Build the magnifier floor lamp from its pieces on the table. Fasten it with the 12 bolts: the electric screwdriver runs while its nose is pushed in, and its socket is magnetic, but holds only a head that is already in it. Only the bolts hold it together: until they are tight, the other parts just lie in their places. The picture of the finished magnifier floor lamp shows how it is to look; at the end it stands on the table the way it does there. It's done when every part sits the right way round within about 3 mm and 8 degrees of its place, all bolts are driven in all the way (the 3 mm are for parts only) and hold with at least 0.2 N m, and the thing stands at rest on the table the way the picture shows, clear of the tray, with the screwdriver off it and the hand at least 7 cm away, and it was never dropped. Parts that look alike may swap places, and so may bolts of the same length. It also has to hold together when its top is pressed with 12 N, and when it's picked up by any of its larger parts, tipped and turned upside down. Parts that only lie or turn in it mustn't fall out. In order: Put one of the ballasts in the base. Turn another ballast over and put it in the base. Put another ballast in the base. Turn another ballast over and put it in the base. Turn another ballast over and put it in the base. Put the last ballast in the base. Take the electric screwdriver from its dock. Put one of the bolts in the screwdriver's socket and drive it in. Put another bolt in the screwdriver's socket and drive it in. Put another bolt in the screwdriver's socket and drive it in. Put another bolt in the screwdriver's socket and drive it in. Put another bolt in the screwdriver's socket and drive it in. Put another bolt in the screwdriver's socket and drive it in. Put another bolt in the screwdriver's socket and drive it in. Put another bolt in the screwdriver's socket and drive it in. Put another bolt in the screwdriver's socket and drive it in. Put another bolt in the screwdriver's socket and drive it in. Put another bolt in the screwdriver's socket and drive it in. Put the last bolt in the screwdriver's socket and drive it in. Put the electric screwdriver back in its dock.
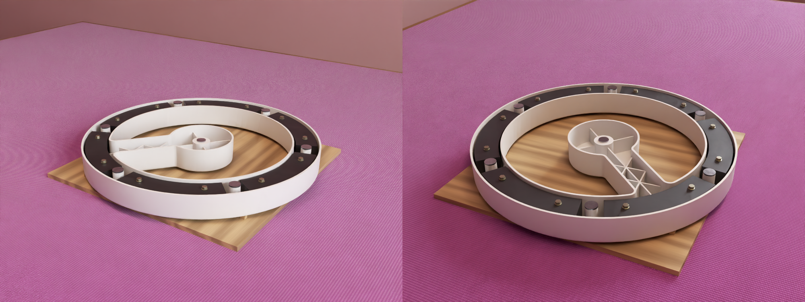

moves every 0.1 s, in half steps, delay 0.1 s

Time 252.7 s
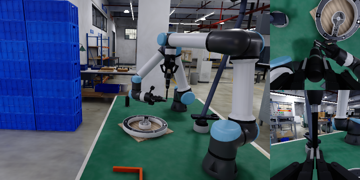C513 R558590566586501448448499414002 L560545565499600501400499502029

L500500500
L500496500
hold
L500498500
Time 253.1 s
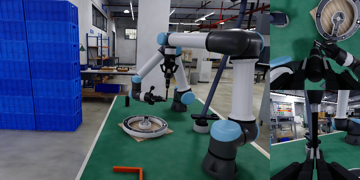C513 R558589566586500448448500414002 L560544565499600501400499502029

hold
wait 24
R500500500500500500503
hold
R496500502 L502498498
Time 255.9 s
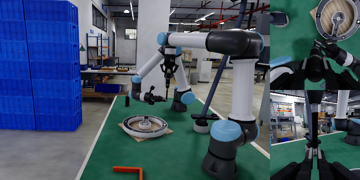C513 R558589566586500448448500414008 L560544565499600501400499502029

R491500507
R484502521499496506500 L501498492
R478506540497490514500 L496498483
R474510564494482524500 L479504472
